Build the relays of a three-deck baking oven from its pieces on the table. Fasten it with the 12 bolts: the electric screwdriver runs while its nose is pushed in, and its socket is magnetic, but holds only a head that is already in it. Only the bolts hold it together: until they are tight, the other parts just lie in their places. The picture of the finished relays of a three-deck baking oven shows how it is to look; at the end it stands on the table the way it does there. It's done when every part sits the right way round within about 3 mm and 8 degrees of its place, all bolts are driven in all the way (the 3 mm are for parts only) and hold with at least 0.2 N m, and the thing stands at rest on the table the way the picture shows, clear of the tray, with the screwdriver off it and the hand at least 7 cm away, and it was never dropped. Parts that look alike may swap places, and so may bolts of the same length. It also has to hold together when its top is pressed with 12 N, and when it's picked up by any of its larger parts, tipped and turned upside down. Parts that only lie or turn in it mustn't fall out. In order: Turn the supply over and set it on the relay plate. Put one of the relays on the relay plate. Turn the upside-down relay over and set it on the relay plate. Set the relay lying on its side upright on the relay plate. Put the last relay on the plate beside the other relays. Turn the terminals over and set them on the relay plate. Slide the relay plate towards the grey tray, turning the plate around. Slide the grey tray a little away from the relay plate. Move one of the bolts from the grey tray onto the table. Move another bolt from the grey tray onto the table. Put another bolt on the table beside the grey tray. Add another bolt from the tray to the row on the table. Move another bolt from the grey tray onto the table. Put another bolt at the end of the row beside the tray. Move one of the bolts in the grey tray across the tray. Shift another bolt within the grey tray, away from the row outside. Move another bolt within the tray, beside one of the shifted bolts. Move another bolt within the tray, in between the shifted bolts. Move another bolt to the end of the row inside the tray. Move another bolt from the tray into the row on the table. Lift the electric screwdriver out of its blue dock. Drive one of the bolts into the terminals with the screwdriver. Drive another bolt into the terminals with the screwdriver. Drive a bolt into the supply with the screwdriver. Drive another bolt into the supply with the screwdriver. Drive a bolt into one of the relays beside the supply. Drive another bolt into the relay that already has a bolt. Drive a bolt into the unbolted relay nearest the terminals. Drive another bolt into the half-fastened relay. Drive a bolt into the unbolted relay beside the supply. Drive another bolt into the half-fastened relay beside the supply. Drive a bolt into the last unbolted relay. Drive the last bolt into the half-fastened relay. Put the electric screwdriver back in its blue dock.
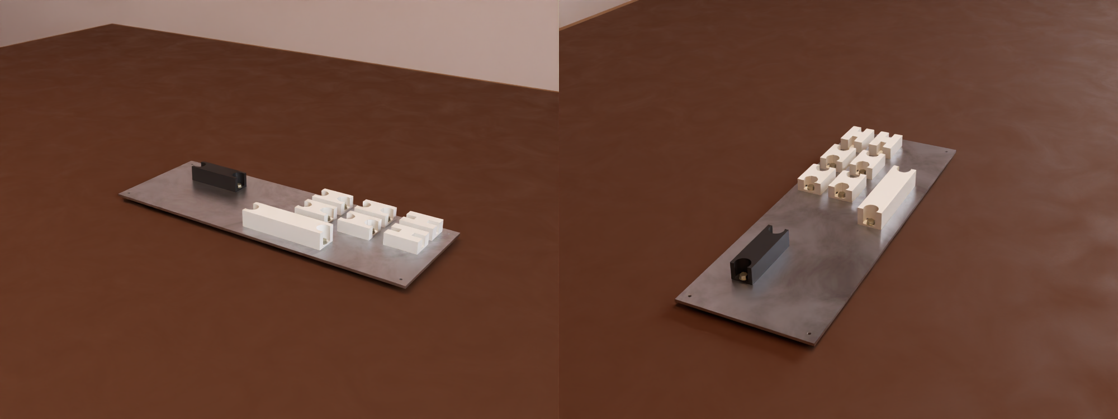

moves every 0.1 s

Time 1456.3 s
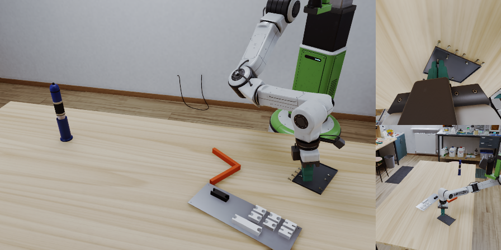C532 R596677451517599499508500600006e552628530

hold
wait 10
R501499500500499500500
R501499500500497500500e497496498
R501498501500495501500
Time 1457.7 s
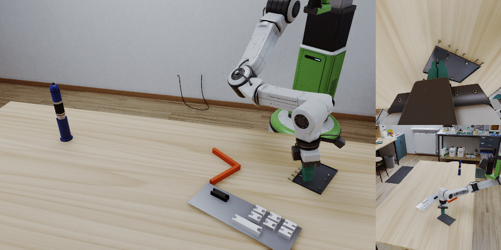C532 R596676450517599499505500600006e552627529

R501497501499489501500
R503496501498482502500
R504496501497475503500
R506496501497469504500e498487492
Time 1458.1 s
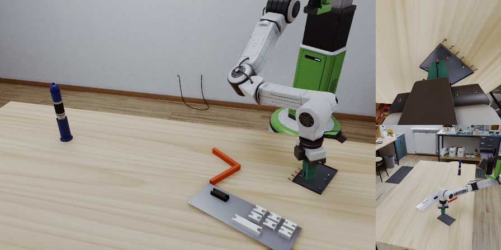C532 R597675451513599500476503597006e551625528

R506496502497466504500
R505497501497466504500
R505498501498466503500
R505498501499465503500e500485491
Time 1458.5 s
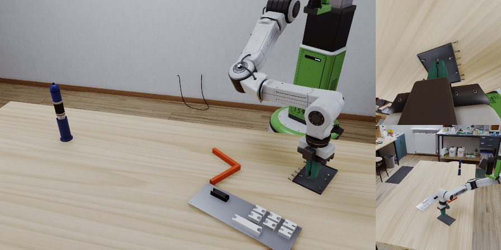C532 R599674451508600502432504573006e551620524

R505498501499465503500
R504498501500466504500
R504499501501466503500
R504499500501465503500e503487491
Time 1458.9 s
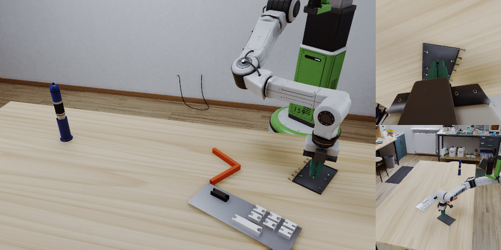C532 R601673452501600504405500530006e552614520

R504500499501465503500
R504500498501465503500
R504501498502465502500
R503501498503466502500e507487491
